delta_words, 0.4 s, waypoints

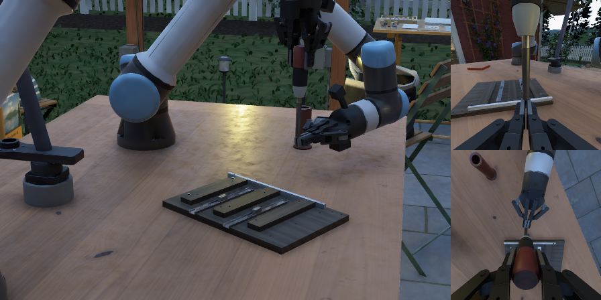R 158 281 1487, 0 100 0, 72 0 -69, 31. L 176 465 1499, -81 13 -58, -58 0 81, 2. Camera 1324, 0 31 95, 100 0 0

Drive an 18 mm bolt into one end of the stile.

R up 1 near 1 tipaway 0 close 21 L up 1 tipaway 0 close 2
